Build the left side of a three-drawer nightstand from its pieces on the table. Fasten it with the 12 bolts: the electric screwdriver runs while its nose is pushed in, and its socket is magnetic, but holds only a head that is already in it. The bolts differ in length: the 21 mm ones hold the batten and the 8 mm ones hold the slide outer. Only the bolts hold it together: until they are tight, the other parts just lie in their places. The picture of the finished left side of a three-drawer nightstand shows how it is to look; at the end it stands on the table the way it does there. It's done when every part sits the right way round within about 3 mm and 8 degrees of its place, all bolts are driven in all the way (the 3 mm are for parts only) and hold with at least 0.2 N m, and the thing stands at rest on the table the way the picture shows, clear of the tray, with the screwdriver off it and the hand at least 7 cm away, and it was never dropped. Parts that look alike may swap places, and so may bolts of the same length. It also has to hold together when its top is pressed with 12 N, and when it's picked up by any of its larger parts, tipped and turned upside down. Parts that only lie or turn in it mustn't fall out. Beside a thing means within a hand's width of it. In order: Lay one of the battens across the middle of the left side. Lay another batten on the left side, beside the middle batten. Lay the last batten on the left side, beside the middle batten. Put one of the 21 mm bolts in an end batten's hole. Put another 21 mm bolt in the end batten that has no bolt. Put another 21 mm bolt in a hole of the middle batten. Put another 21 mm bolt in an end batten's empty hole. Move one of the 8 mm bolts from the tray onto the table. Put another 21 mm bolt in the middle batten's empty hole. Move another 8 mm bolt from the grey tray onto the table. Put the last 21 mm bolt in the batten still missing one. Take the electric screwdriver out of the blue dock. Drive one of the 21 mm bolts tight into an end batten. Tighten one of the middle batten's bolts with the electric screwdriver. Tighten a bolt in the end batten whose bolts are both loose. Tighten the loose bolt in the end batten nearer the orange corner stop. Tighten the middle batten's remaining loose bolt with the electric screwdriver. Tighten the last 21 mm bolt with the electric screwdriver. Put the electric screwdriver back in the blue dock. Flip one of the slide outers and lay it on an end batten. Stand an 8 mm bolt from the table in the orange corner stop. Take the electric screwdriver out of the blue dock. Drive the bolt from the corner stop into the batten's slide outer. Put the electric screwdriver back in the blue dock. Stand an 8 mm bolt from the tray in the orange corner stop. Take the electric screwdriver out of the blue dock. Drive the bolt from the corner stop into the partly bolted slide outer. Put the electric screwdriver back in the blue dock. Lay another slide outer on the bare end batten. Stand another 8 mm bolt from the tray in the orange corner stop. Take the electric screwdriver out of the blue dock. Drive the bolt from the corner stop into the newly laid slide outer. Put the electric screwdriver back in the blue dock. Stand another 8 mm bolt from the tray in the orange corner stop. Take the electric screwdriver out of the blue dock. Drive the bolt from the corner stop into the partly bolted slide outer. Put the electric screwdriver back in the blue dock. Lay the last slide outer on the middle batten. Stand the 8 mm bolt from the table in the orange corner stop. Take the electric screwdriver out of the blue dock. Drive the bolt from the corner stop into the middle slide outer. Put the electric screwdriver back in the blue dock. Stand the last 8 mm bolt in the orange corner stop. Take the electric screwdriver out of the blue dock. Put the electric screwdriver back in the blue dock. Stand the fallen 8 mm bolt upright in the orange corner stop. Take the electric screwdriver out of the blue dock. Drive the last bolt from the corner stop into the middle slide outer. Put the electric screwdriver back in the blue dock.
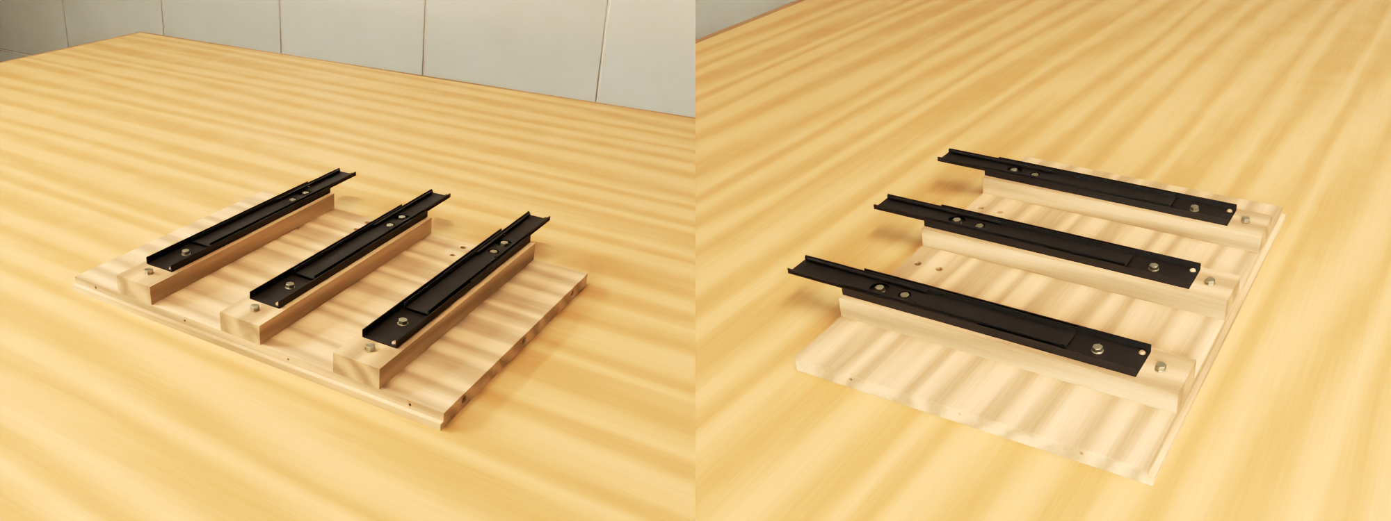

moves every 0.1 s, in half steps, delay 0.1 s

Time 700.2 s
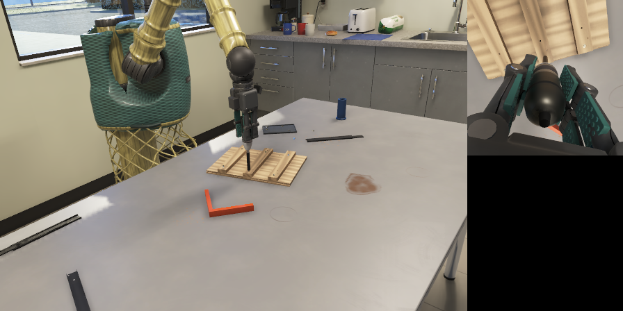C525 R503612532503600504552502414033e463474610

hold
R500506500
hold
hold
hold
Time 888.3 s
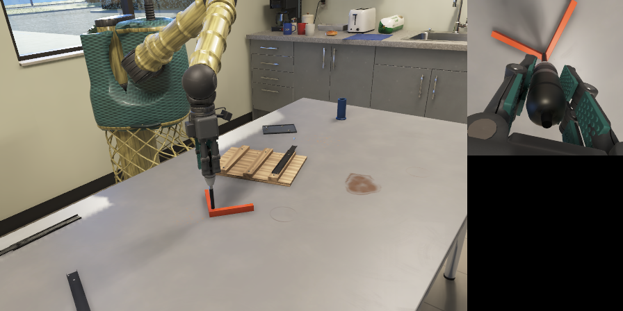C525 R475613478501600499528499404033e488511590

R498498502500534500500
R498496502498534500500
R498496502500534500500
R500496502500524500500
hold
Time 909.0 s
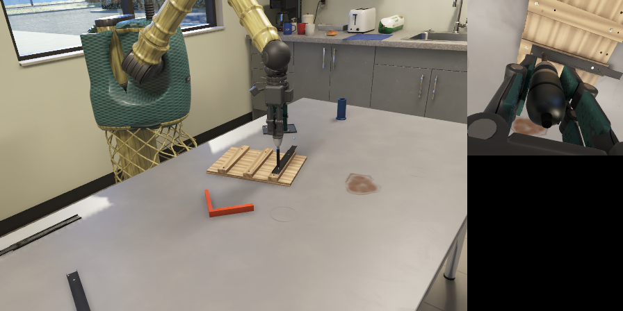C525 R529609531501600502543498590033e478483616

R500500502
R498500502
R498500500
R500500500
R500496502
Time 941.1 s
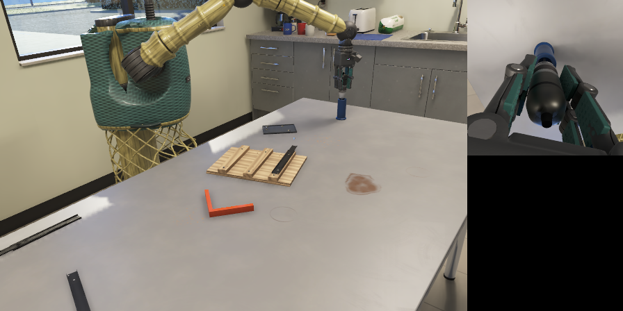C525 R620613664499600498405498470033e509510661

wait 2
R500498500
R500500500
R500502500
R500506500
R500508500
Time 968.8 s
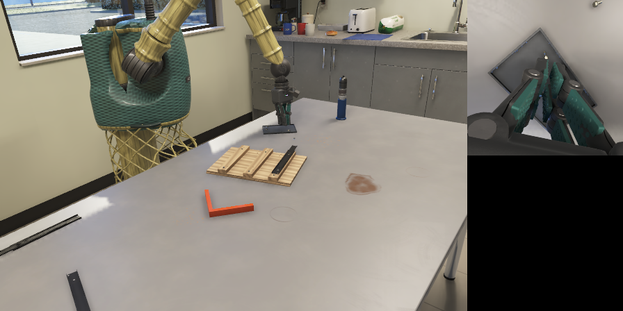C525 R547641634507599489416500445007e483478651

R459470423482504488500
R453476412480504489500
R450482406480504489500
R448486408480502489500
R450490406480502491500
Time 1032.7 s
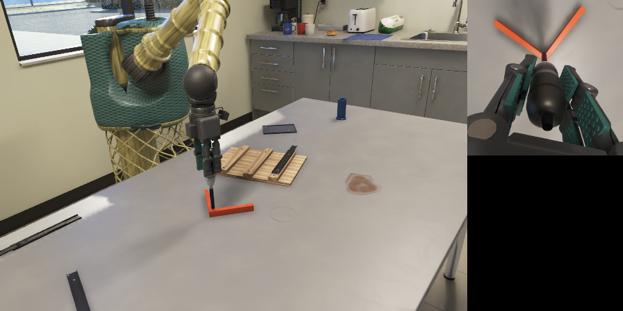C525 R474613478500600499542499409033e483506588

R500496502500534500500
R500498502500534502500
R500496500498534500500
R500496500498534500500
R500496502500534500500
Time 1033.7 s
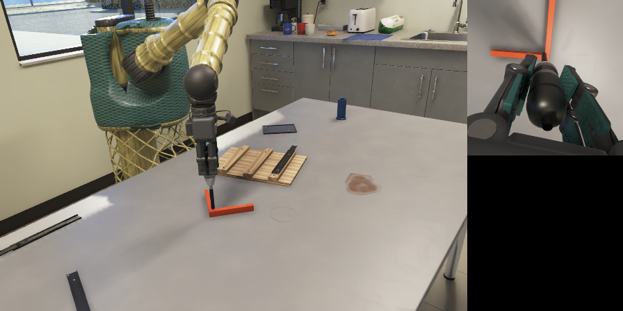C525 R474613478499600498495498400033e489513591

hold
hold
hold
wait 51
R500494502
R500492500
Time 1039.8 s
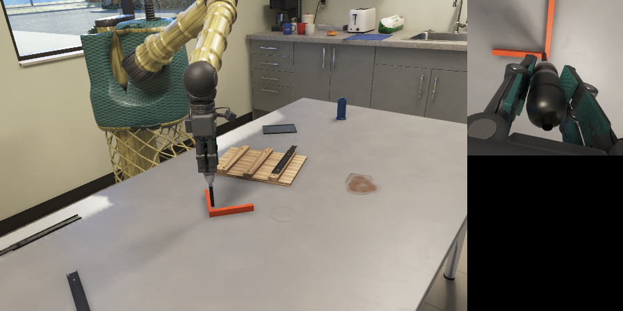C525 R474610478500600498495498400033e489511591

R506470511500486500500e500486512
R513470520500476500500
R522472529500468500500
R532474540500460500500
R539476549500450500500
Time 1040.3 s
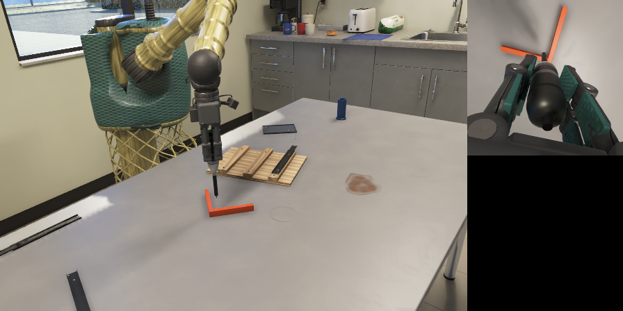C525 R478604483500600498516498401033e488506596

R545478558500442500500e499460551
R550482566500438500500
R555486573500438500500
R560488576500438500500
R564490580502438500500
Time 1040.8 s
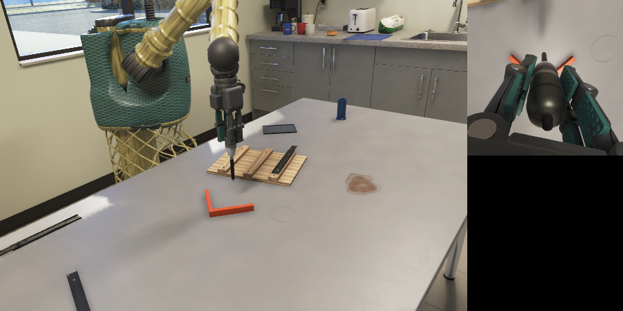C525 R494600502501600498571498430033e487493613

R567492583502438502500e494468555
R566492581500436500500
R568496577500438500500e491474548
R567494575502438500500
R569496575502436500500e491478538
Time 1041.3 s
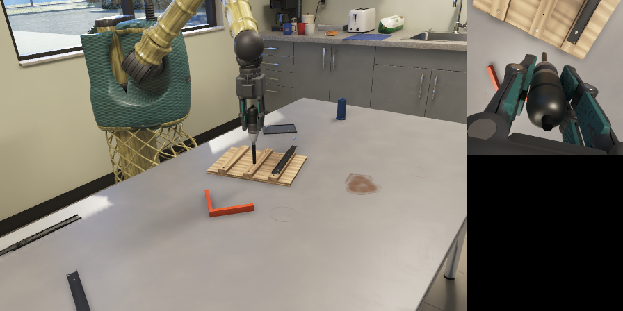C525 R510600522501600499597499477033e485486625

R567498575500438498500
R568504579500438500500
R567504575502436500500
R565506571502436500500
R558508568502438498500e490490516
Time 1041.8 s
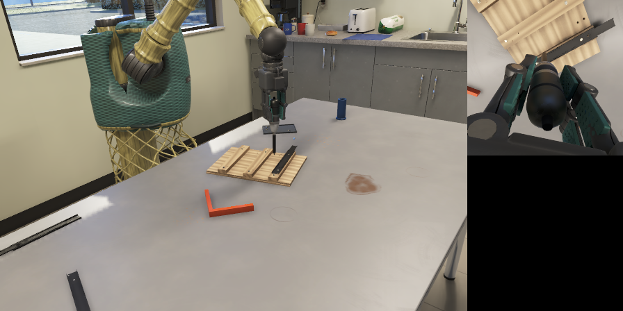C525 R531601545501600501590499543033e482480635

R552510567500438498500
R543514560500442500500
R538516551500448500500
R532514538502456500500
R526510529502464500500
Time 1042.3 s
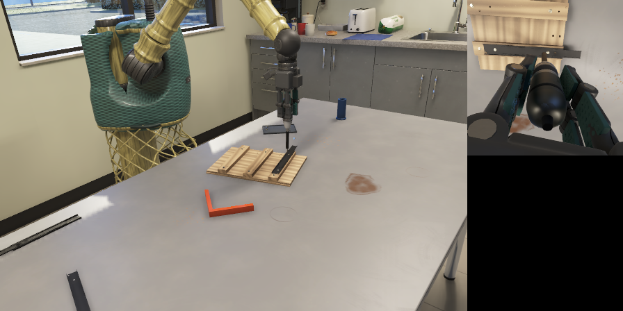C525 R542606560500600501556499583033e481479636

R521508519500474498500
R512506514500482498500
R505504509500490500500
R500500502500496500500
hold
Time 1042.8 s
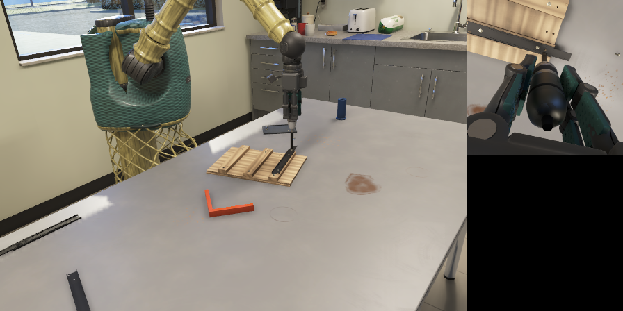C525 R546608563501600501543499590033e480479634

hold
hold
hold
hold
hold
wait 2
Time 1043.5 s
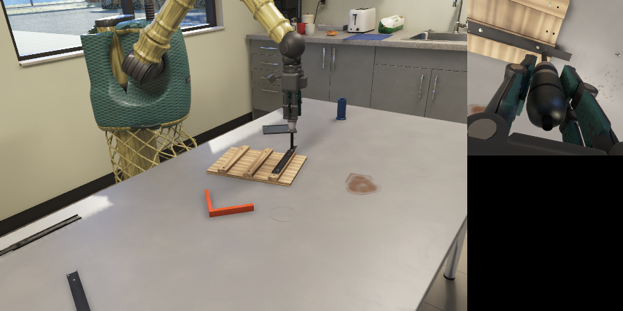C525 R546608563501600501543498590033e480479634

hold
hold
hold
hold
hold
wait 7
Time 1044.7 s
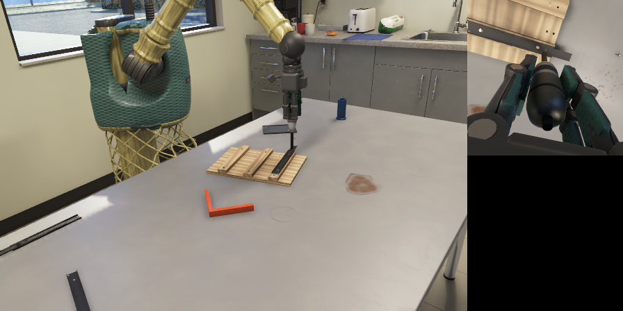C525 R546608563501600501543498590033e480479634

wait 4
R498498502
R495500505
R493502507500500498500
R491502507
R493500505
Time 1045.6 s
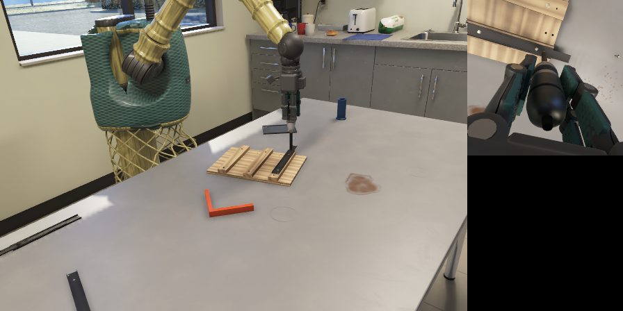C525 R544609564502600501543498590033e480478634

R496498503
hold
hold
hold
hold
hold
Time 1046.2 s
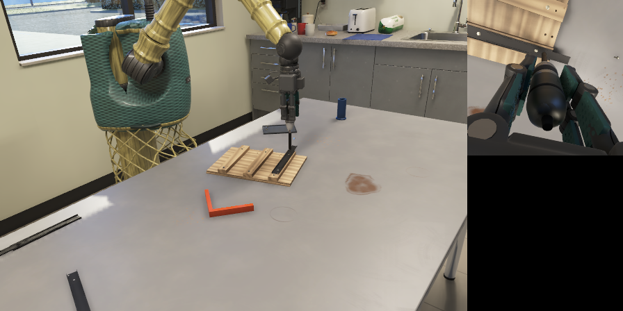C525 R544609564502600501543498590033e479478634

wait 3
R500498500
R500500500500500498500
R498500500
R496500501
R498500500
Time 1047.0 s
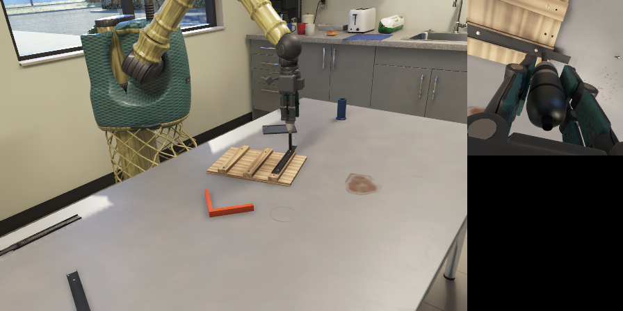C525 R544609564502600501543498590033e479478634

hold
R500500500
R500502500
R500502502
hold
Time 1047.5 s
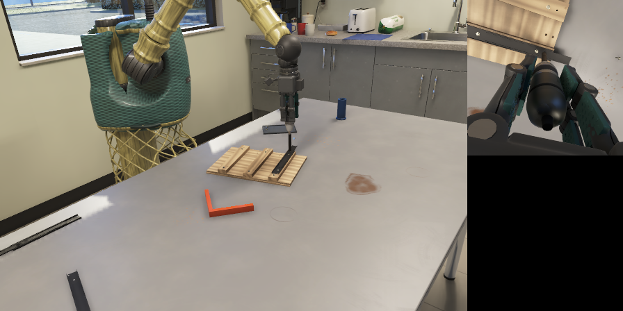C525 R543610564502600501543498590033e479478633

R500500502
hold
R500500500
R500500500
R500500502
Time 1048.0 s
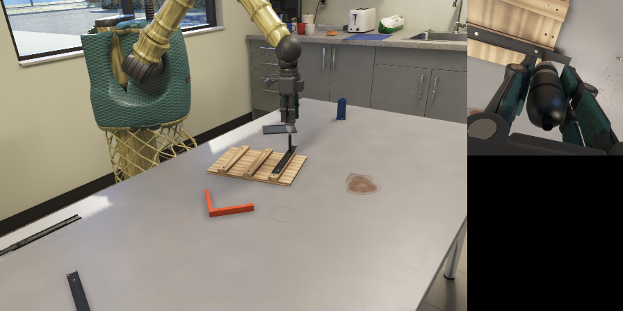C525 R544611564502600501543498590033e479478633

R500500502
hold
hold
hold
hold
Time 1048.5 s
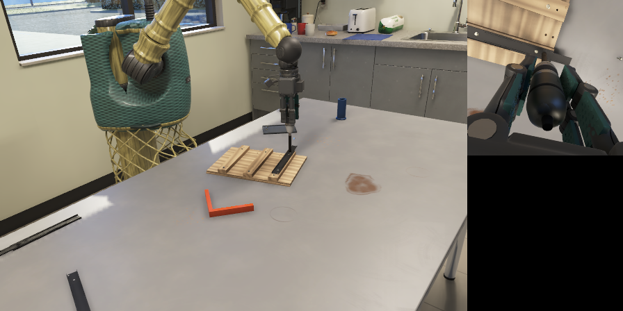C525 R544612564502600501543498590033e480479633

hold
hold
hold
hold
hold
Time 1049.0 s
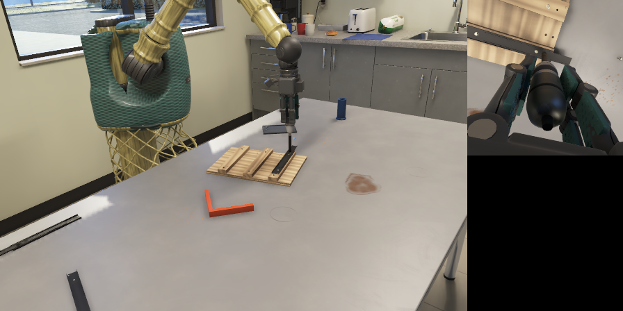C525 R544612564502600501543498590033e480479633

hold
hold
hold
hold
hold
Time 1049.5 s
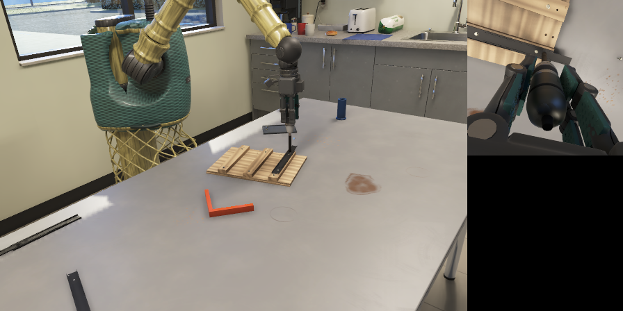C525 R544612564502600501543498590033e480479633

hold
hold
hold
hold
R500500500
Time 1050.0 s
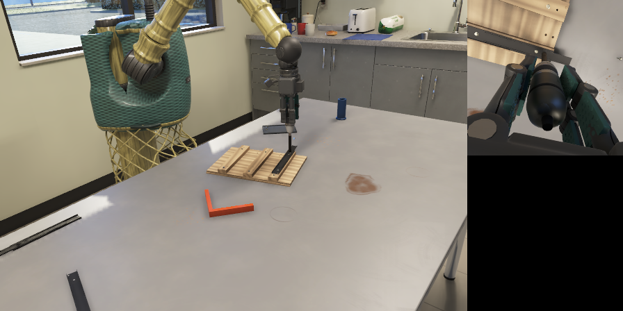C525 R544612564502600501543498590033e480479633

R500502500
R500504502
R500506502
R500506502
R498506502
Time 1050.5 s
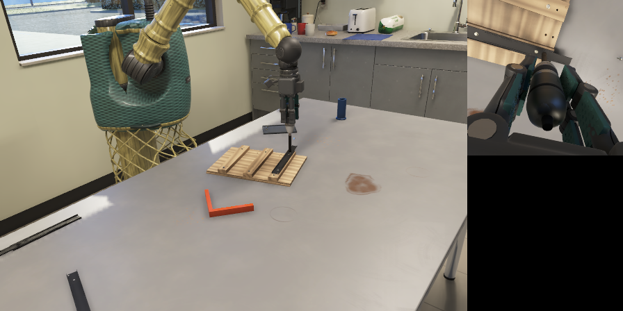C525 R544612564502600501543498590033e480479633

R498506500502500500500
R498504500
R498504500
R500504500
hold
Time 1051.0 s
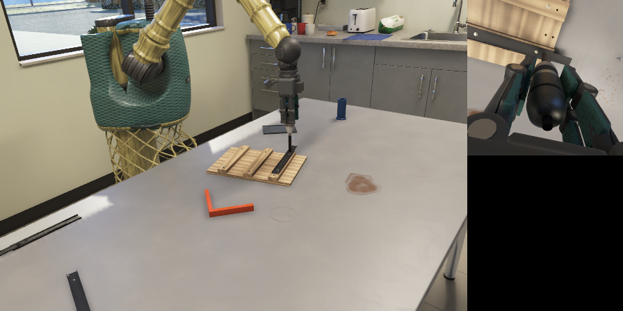C525 R543612564503600502543497590033e479479632

hold
hold
hold
R500506502
hold
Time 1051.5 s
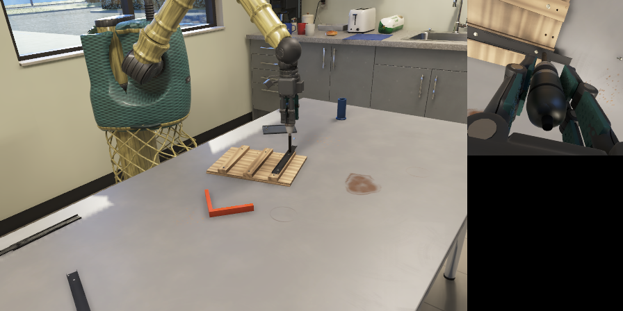C525 R543612564503600502543497590033e480479632

R500506502
hold
R498506502
hold
R498506502
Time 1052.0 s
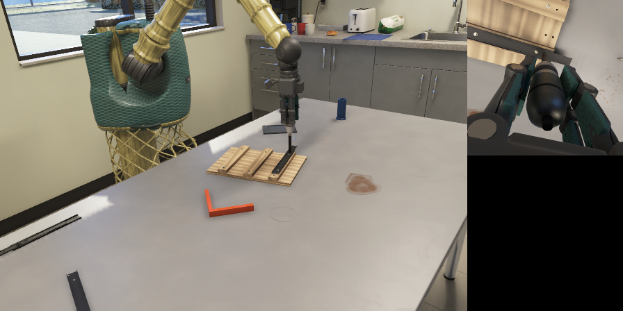C525 R543612564503600501543498590033e480479632

hold
hold
hold
hold
hold
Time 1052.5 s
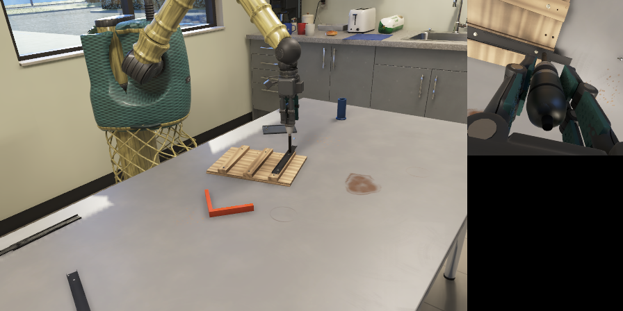C525 R543612564503600501543498590033e480479632

R500506500
hold
R500506502
R500506502
hold
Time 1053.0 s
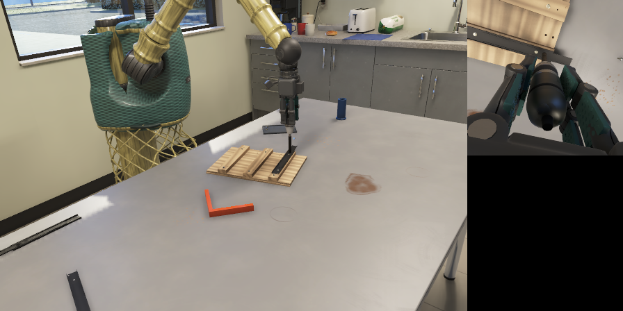C525 R543613564503600502543497590033e480479632

hold
hold
hold
hold
hold
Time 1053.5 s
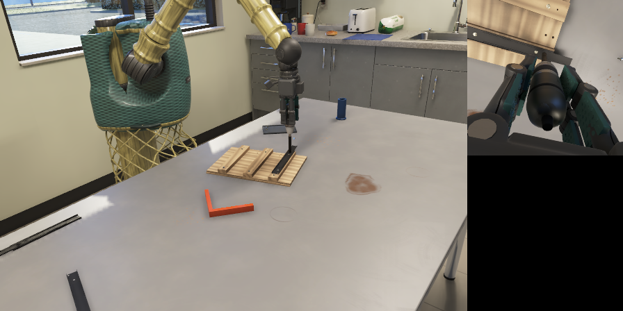C525 R544613564502600501543498590033e480479632

R500506502
hold
hold
hold
hold
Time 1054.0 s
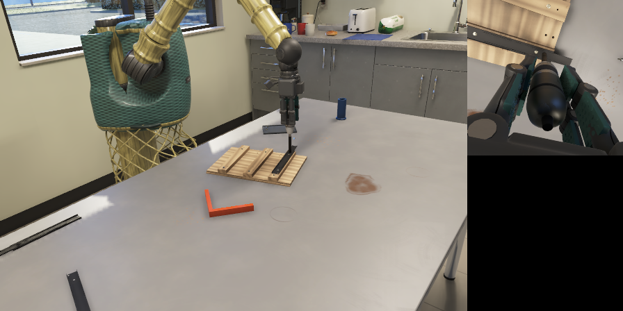C525 R544613564502600501543498590033e480479632

hold
hold
hold
hold
hold
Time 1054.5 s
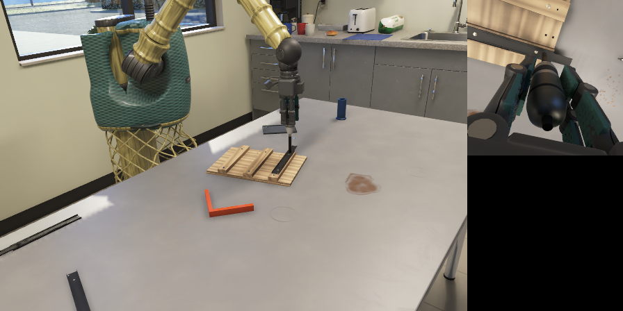C525 R544613564502600501543498590033e480479632

hold
hold
hold
hold
hold
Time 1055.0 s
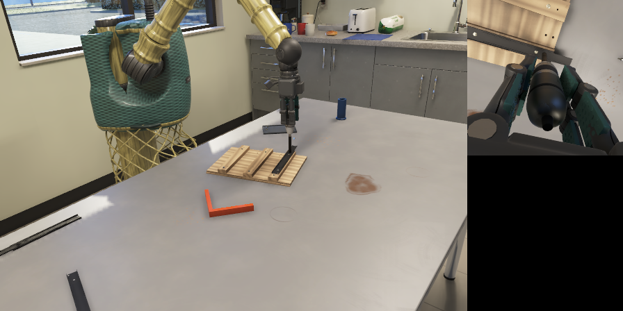C525 R544613564502600501543498590033e480479632

hold
hold
R500504502500498500500
R500500502500494500500
R500498502500494500500
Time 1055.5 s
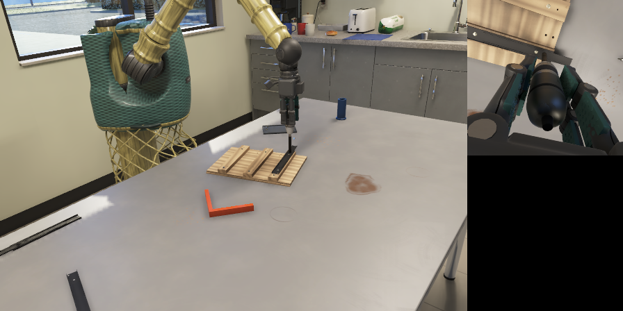C525 R544613564502600501542498591033e480479632

R498498502
R498496502
R498492502
R500486502
R500482500
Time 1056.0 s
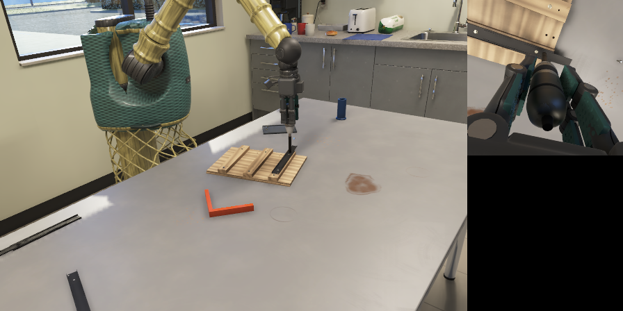C525 R544612564502600501540498592033e479478633

R500486500
hold
hold
hold
hold
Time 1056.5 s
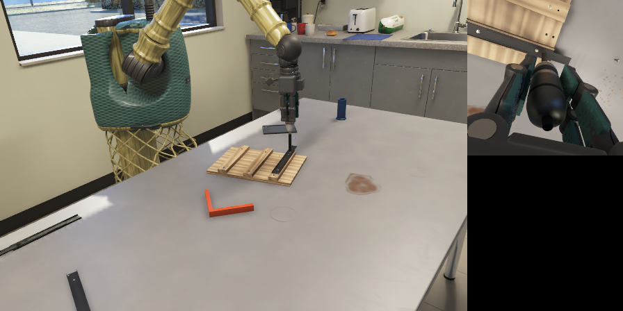C525 R544610564502600501540498592033e478478633

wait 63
R500494502
R498488502500498500500
R501480506500494500500
R508472513500488500500
R515462522500482500500
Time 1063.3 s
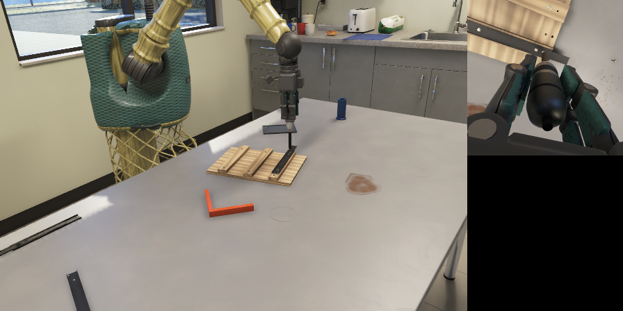C525 R544607565502600502535498594033e477476634

R523454531500474500500
R530450540500466500500
R540450553500458500500e486486518
R550450566502454500500
R558458577500452500500
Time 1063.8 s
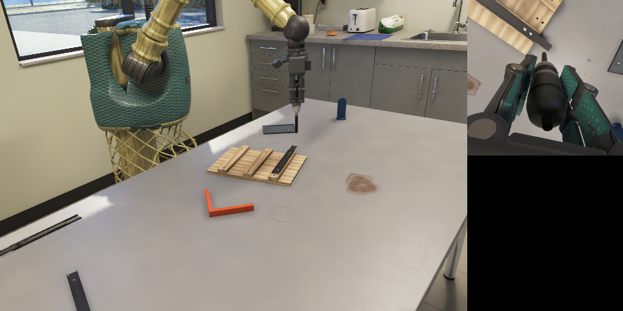C525 R554594578501600502501498600033e472472638

R562466580500450500500
R562474580500450500500e508504515
R562480578502452500500
R560480582502452500500
R561480584502452500500
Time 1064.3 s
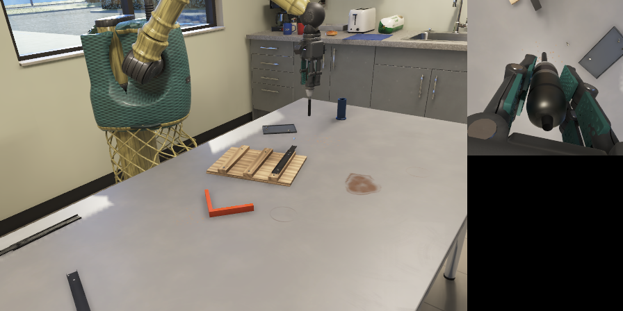C525 R571587600499600503456497590033e475473642

R563482586500452498500e521514517
R565488586500452498500
R567492587500452500500
R565492586500452500500
R563492586502450500500e532528514
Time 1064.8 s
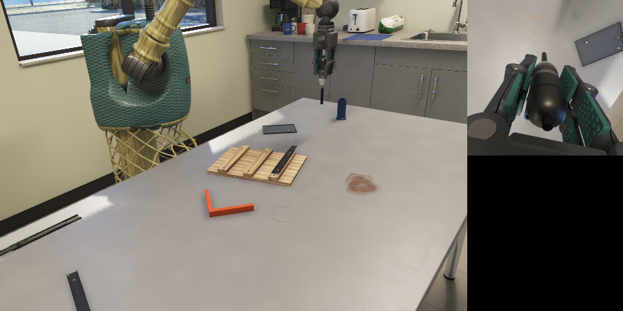C525 R589584624498600501420497560033e482479647

R561494588502450498500
R563500588500450498500
R563506586500450500500
R560510582502448500500
R556512579502448498500
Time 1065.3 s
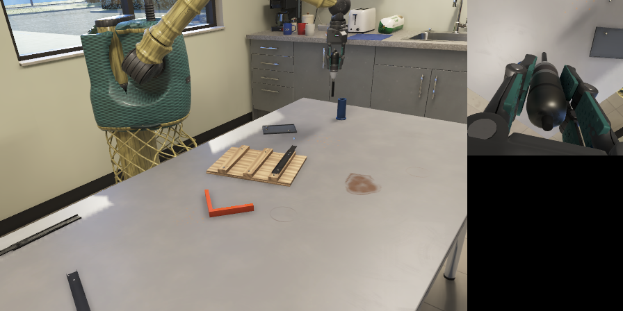C525 R606585647497600501401497514033e494490651

R551512571502450498500
R545510560500456500500
R537512547500464500500
R527512534502472498500
R518508524502478498500
